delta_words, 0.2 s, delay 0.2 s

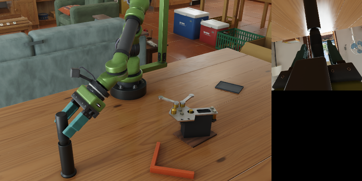R -201 479 711, -67 61 -43, 54 0 -84, 56. Camera 647, 0 46 89, 100 0 0

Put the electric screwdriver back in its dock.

R up 11 away 1
